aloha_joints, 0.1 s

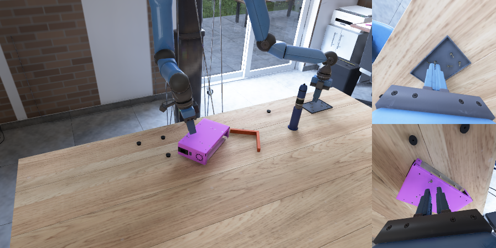R joints 9 5 97 13 -101 -88, 472 -224 862, 4 22 -97, -99 15 -1, 16. L joints 50 15 72 6 -91 -104, 375 535 796, 3 -10 -99, 81 59 -3, 2. Torso joints 745. Base. Camera 1356 -606 1547, -77 31 -56, 37 93 0
[0.874, 0.270, 1.257, 0.096, -1.584, -1.813, 0.02, 0.149, 0.090, 1.685, 0.229, -1.769, -1.528, 0.17, 0.745, 0.000, 0.000, 0.000]

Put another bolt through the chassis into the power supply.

[0.859, 0.232, 1.344, 0.184, -1.707, -1.553, 0.00, 0.111, 0.082, 1.718, 0.258, -1.789, -1.495, 0.20, 0.745, 0.000, 0.000, 0.000]
